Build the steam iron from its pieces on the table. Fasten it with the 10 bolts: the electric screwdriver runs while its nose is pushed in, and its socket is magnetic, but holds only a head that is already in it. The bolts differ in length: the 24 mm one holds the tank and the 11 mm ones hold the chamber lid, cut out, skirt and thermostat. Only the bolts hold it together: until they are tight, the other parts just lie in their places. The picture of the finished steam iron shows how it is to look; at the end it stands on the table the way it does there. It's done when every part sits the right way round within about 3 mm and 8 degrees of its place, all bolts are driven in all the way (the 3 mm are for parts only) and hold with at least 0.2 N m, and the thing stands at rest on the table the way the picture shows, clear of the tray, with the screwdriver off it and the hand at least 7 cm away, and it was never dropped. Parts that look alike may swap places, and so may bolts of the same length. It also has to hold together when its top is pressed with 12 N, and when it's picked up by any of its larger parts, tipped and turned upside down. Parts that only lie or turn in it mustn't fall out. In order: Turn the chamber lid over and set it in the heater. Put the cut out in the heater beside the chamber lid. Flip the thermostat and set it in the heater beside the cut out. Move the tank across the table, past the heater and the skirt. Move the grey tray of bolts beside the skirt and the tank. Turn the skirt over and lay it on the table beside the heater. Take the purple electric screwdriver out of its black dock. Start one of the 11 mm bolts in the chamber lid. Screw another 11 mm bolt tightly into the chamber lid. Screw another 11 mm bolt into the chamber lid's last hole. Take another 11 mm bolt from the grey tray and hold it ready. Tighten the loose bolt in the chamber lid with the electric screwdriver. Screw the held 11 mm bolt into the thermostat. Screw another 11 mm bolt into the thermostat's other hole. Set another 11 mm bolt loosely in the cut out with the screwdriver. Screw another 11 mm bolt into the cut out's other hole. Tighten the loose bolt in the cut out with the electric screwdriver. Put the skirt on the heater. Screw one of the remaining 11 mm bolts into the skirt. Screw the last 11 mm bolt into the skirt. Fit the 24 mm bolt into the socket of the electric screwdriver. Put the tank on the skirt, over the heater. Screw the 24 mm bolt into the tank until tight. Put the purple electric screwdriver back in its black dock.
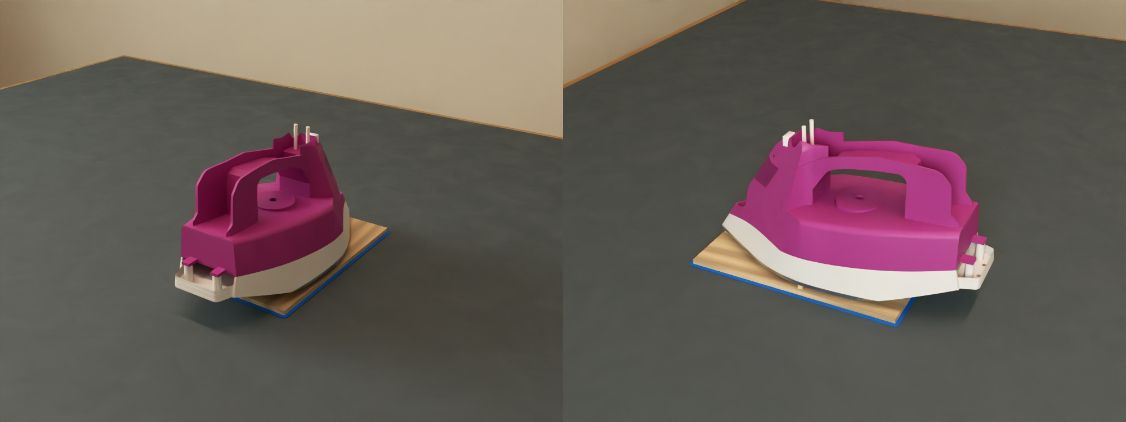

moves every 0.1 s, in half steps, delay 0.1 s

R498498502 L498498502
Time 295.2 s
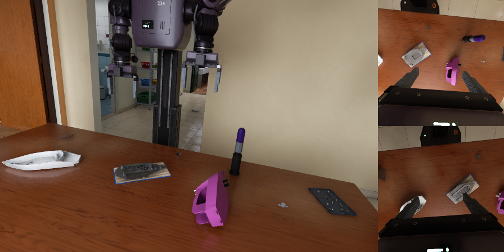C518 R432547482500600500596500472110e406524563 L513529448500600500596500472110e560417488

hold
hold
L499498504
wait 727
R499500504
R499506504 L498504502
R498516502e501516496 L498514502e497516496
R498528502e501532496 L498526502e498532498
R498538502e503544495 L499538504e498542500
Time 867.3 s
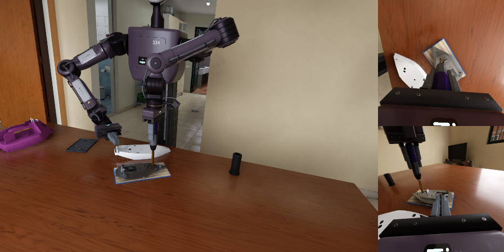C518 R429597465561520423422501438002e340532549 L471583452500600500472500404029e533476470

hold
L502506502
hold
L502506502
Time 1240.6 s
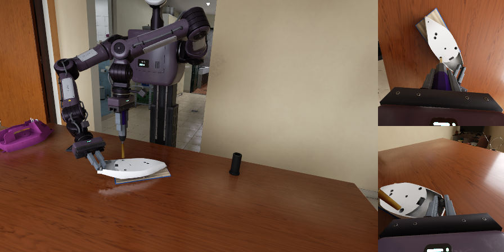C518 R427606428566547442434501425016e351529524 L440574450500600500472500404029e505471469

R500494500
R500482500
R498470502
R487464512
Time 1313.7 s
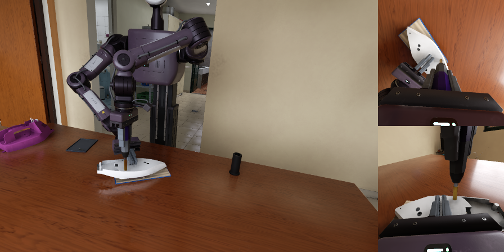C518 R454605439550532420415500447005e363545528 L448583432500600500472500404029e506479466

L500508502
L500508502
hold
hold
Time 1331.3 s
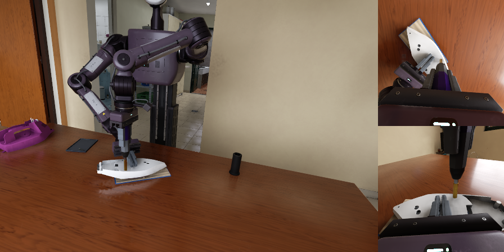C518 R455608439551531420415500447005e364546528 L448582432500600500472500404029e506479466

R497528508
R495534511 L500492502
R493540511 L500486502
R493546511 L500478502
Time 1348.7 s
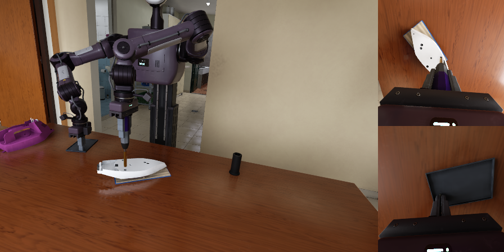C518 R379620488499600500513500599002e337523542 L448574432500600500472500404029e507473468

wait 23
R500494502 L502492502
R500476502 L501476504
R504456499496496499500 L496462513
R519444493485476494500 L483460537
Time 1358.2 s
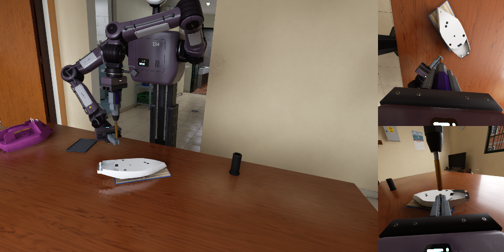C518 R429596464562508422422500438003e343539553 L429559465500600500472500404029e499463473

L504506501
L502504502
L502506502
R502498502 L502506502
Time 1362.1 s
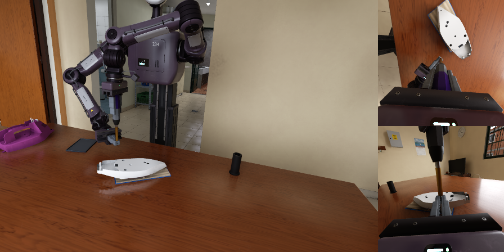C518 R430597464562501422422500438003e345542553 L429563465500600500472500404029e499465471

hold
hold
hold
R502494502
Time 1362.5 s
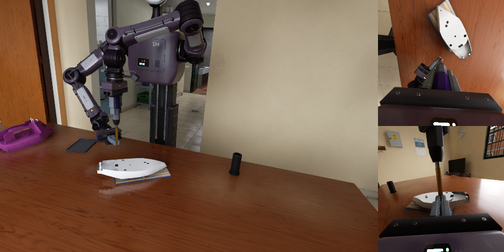C518 R429597464562501422422500438003e345542553 L429563465500600500472500404029e499465471

hold
hold
hold
R502496502
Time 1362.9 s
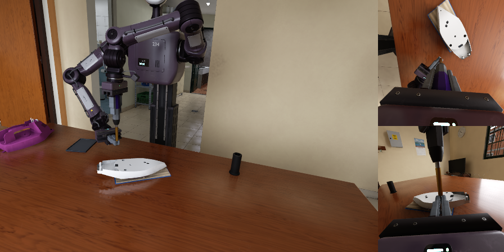C518 R429597464562501422422500438003e345542553 L429563465500600500472500404029e499465471

hold
R502494502
hold
hold
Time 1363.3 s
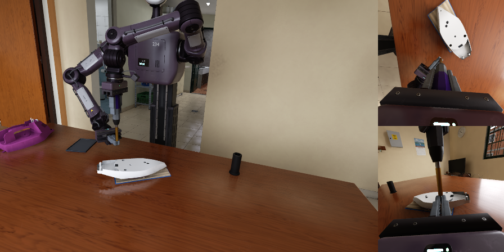C518 R429597465562501422422500438003e345542553 L429563465500600500472500404029e499465471

hold
hold
hold
hold
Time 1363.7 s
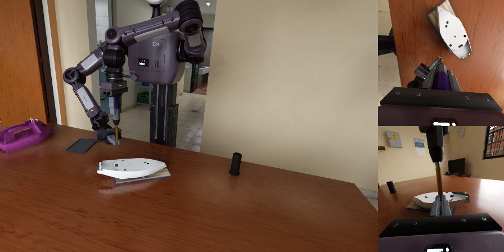C518 R429597465562501422422500438003e345542553 L429563465500600500472500404029e499465471

hold
hold
hold
hold
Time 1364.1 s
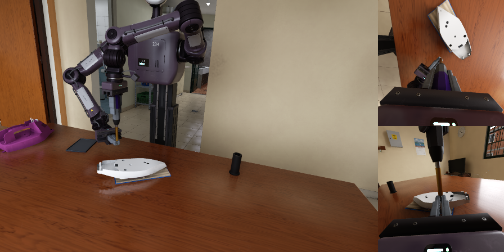C518 R429597464562501422422500438003e345542553 L429563465500600500472500404029e499465471

hold
hold
hold
hold
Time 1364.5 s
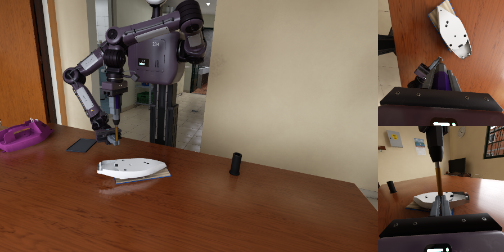C518 R429597464562502422422500438003e345542553 L429563465500600500472500404029e499465471

hold
hold
hold
hold
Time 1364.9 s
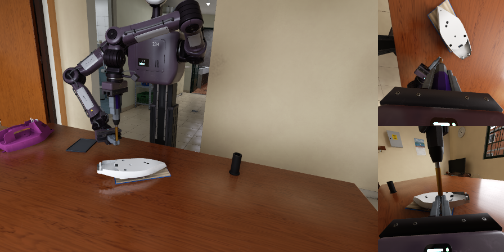C518 R429597465562501422422500438003e345542553 L429563465500600500472500404029e499465471

R502496502
hold
hold
hold
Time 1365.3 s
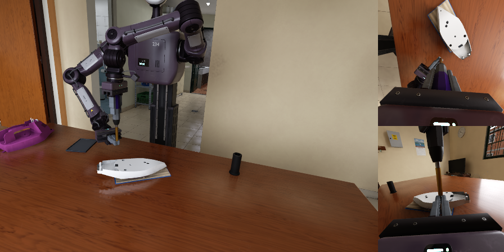C518 R429597464562501422422500438003e345542553 L429563465500600500472500404028e499465471

hold
hold
hold
hold
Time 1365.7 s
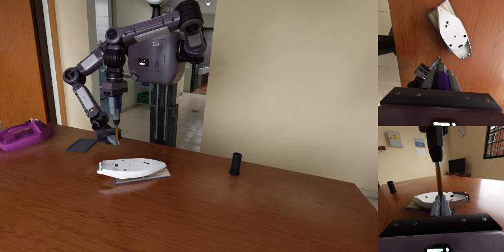C518 R429597465562501422422500438003e345542553 L429563465500600500472500404029e499465471

hold
hold
hold
hold
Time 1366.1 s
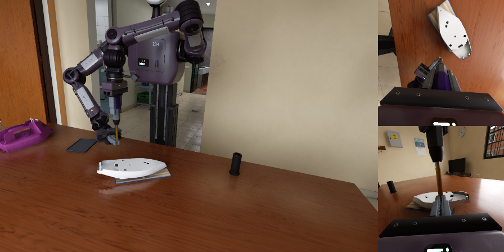C518 R429597465562501422422500438003e345542553 L429563465500600500472500404029e499465471

hold
hold
hold
hold
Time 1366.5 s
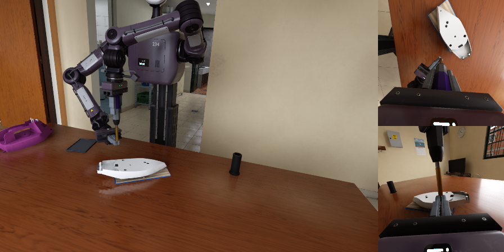C518 R429597465562501422422500438003e345542553 L429563465500600500472500404029e499465471

hold
hold
hold
hold
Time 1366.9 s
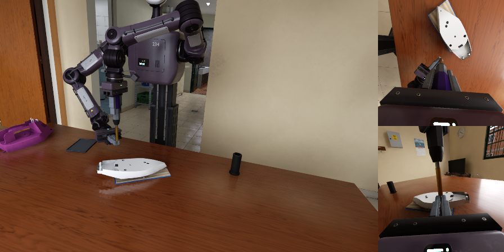C518 R429597465562501422422500438003e345542554 L429563465500600500472500404029e499465471

hold
hold
hold
hold
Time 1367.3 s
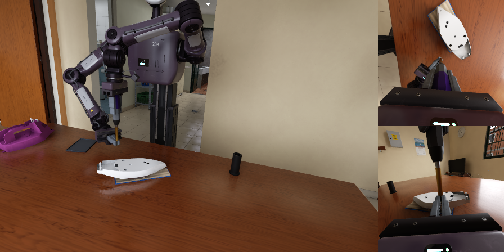C518 R429597465562501422422500438003e345542553 L429563465500600500472500404029e499465471

hold
hold
hold
hold
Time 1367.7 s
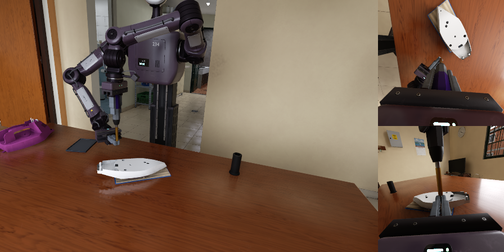C518 R429597465562501422422500438003e345542553 L429563465500600500472500404029e499465471

hold
hold
hold
hold
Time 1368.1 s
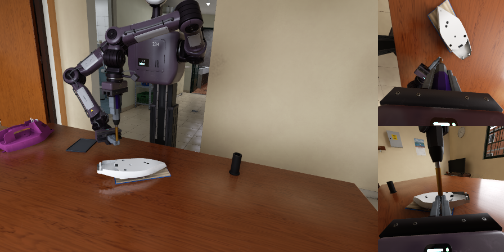C518 R429597465562501422422500438003e345542553 L429563465500600500472500404029e499465471

hold
hold
hold
hold
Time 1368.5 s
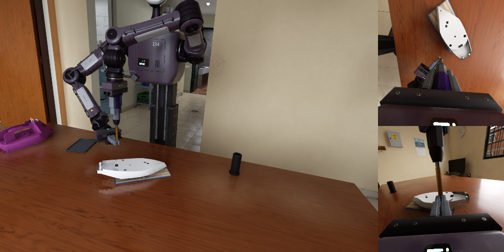C518 R429597465562501422422500438003e345542553 L429563465500600500472500404029e499465471

hold
hold
hold
hold
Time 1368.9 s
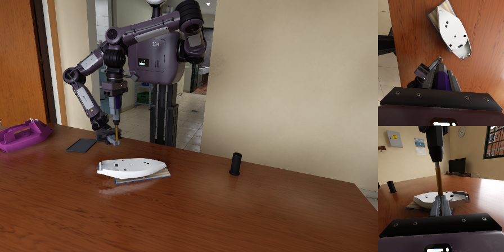C518 R429597465562501422422500438003e345542553 L429563465500600500472500404029e499465471

hold
hold
hold
hold
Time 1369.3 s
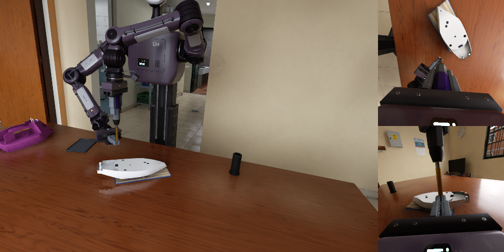C518 R429597465562501422422500438003e345542553 L429563465500600500472500404029e499465471

hold
hold
hold
hold
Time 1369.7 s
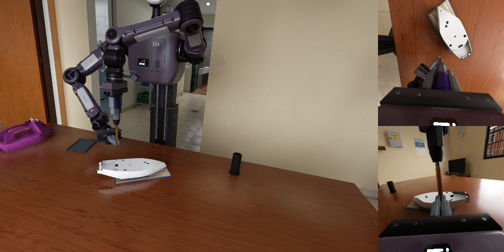C518 R429597465562501422422500438003e345542554 L429563465500600500472500404029e499465471

hold
hold
hold
hold
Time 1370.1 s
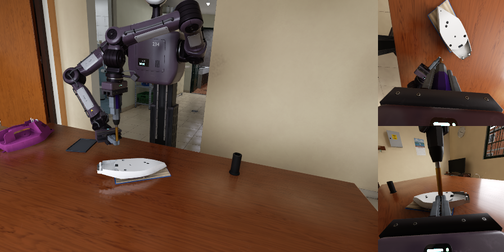C518 R429597465562501422422500438003e345542553 L429563465500600500472500404029e499465471

hold
hold
hold
hold
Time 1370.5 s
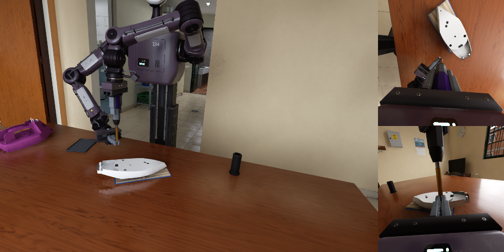C518 R429597465562501422422500438003e345542553 L429563465500600500472500404029e499465471

hold
hold
L502500502
R502496502498500498514 L502496502
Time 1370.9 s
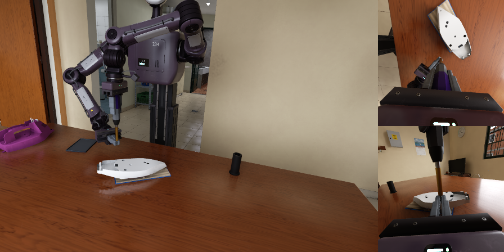C518 R429597465562501422422500438003e345542553 L429563465500600500472500404029e499465471

R502496502498500498513
hold
L503500504
hold
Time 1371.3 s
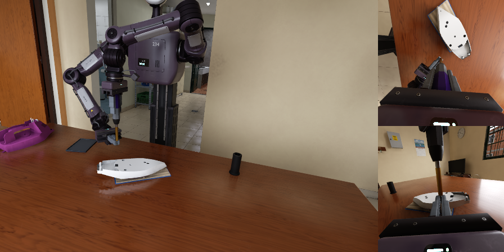C518 R429596464562500422422500438009e345542554 L429562465500600500472500404029e499465472

hold
R501502504
R492504513 L500492502
R483506526 L500488502
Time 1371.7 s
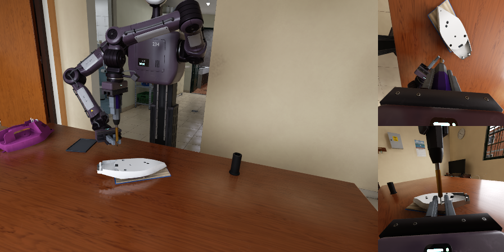C518 R429596464562500422422500438016e345542554 L429563465500600500472500404029e499465471

R480506531 L502486502
R483504524 L506488501
R492502515 L522490499
L544492494e533490502
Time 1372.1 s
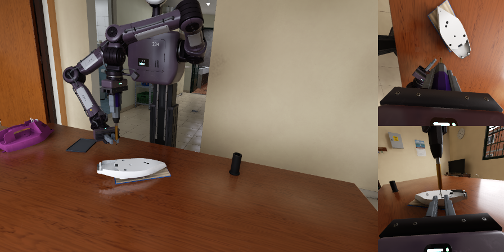C518 R425598470562500422422500438016e343541557 L429561465500600500472500404029e499464472

L569490491
L589486488
L601486486
L603488486e587492515
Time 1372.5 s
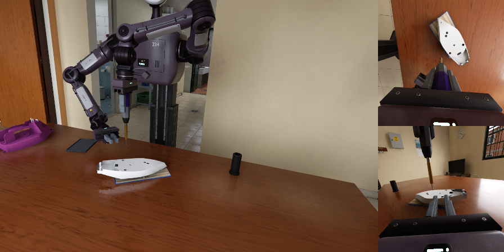C518 R425598470562500422422500438016e343541557 L443559463500600500472500404029e512462472

L603488488
L605486488
L605486486e587502533
L605486484
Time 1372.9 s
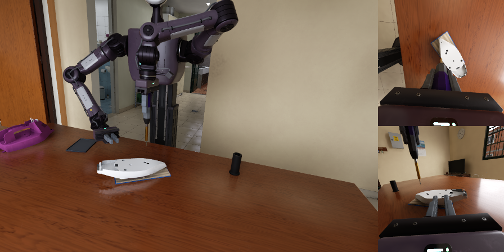C518 R425598470562500422422500438016e343541557 L465557460500600500472500404029e534462477

L605486486
L605488486
L593488487e562516544
L580490491500500498500
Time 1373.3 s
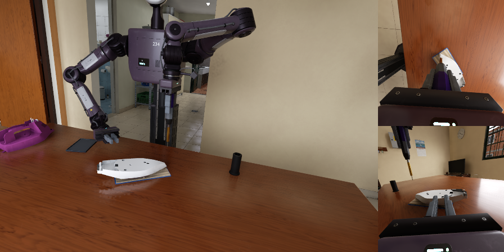C518 R425598470562500422422500438016e343541557 L489554456499600500472500404029e553465486

L560492494
L540494495
L520494497
hold
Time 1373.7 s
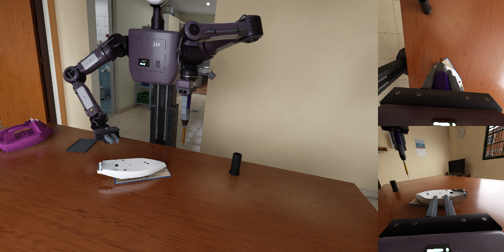C518 R425598470562500422422500438016e343541557 L502554454500600500472500404029e563468494

L498496502
hold
hold
R500498502
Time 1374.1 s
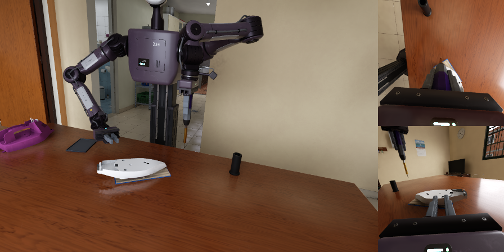C518 R425598470562500422422500438016e343541557 L503553454500600500472500404029e563469494

R500490502 L500488502e496486499
R500474502e501474496 L498472502e496470499
R498458502e501458496 L499456504e497456496
R498450502e502450498 L501448504e497450496
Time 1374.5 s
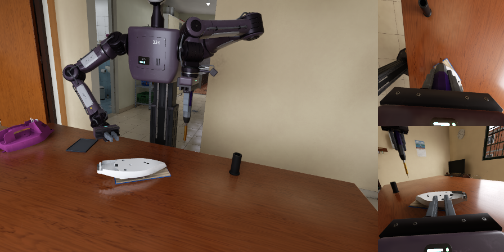C518 R425594470562500422422500438016e343538557 L503549453500600500472500404029e563466494

R501452504e502450500 L501448504e497448496
R500458502e504458499 L500456502e497454496
R500472502 L498470502
hold
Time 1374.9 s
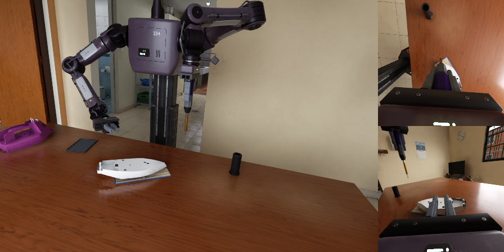C518 R425584470562500422422500438016e343528557 L503539454500600500472500404029e563455494

hold
hold
hold
L501496504
hold
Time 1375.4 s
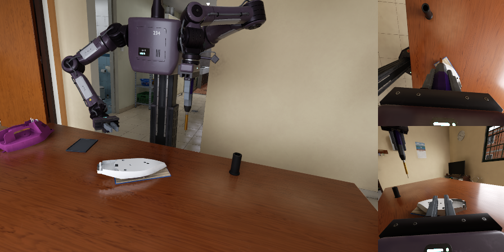C518 R425584470562500422422500438016e343527557 L503539453500600500472500404029e563455494

B500503500
B500512500
B500526500
B501538500
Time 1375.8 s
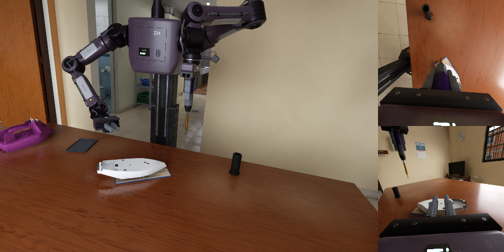C518 R426584470562500422422500438016e344527557 L504539453501600500472500404029e565455494

B501543500
B501539501
B500528501
B500513500
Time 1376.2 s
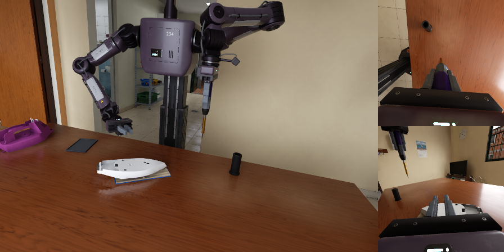C518 R445583464562500422422499438016e361527552 L523540448500600500472500404029e581455489

hold
hold
hold
hold
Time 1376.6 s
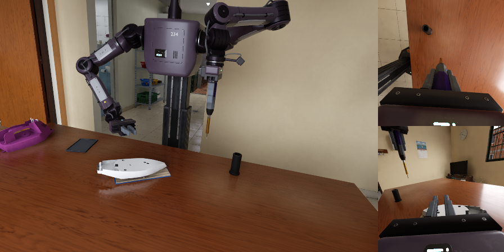C518 R446584464562500422422500438016e364527551 L523539448501600500472500404029e584454488

hold
hold
hold
hold
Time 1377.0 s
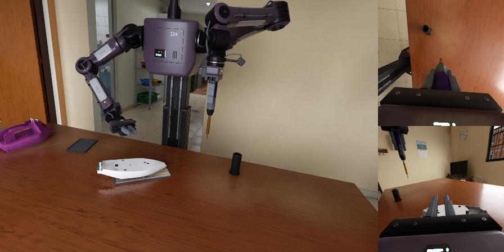C518 R447584464562500422422500438016e364527551 L525539447500600500472500404029e584455488

hold
hold
hold
hold
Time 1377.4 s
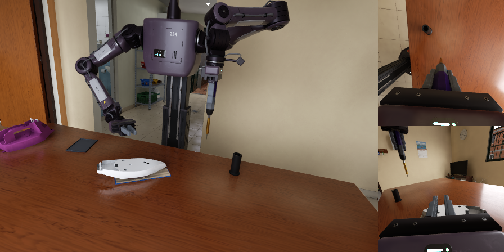C518 R447584464562500422422500438016e364527551 L524539447500600500472500404029e584455488

hold
hold
hold
hold
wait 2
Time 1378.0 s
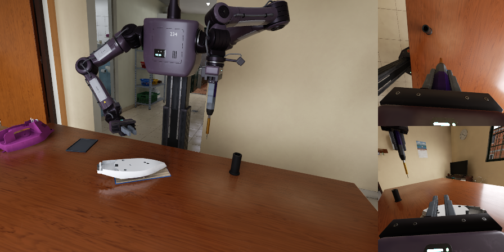C518 R447584464562500422422500438016e364527551 L525539447500600500472500404029e584455488

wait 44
R498486502
R498464502
R476460505510500501505
R439476510529500502500
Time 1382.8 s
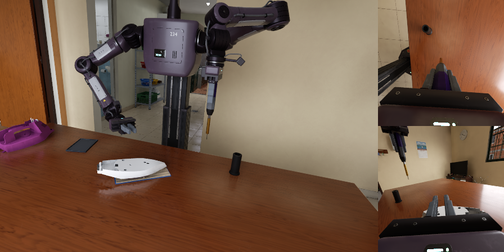C518 R447580464562500422422500438016e362525552 L525539447500600500472500404029e584455488

R409492516539500503510
R400502519543502502500
R398506520545502504505
R398504520547502504500
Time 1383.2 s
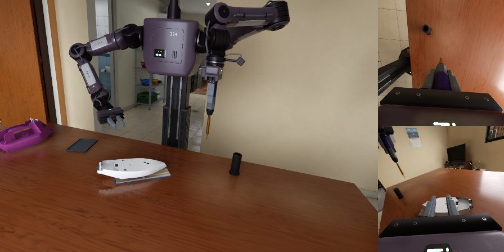C518 R430578467561522424421515440026e352508560 L525539447500600500472500404029e584455488

R396504520547504504500
R398506520545506506500
R396508520543508508510
R394508520543510508500
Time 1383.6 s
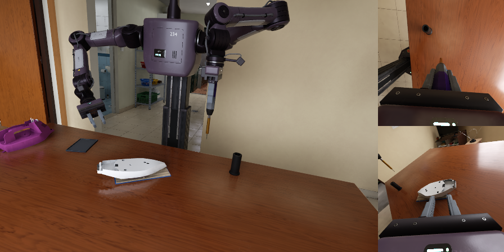C518 R407579471558549435418531451031e349493571 L525539447500600500472500404029e584455488

R394508522545512508505
R394506524546512510500
R394506522544514510500
R392506522542516513500
